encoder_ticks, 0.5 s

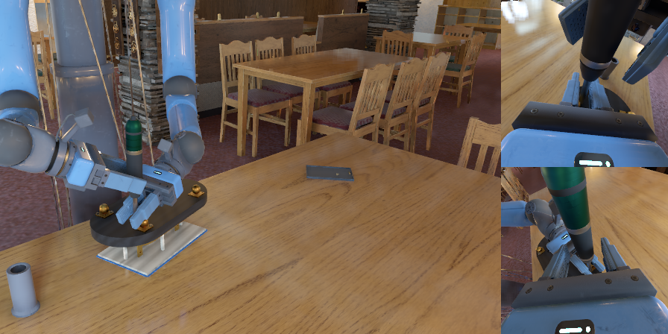R joints 13 13 90 65 -102 103, 526 -113 218, 9 89 -45, 99 -14 -8, 60. L joints -25 5 81 60 -41 117, 529 -126 136, 44 -82 -36, -86 -50 9, 22. Torso joints 724. Base. Camera 1291 -403 573, -74 55 -38, 58 81 3
2193,2197,3068,2792,892,3225,60,1769,2110,2974,2731,1585,3375,22,724,0,0,2048

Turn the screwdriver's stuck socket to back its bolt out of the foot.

2180,2192,3096,2758,891,3236,60,1828,2186,2860,2861,1388,3188,22,724,0,0,2048
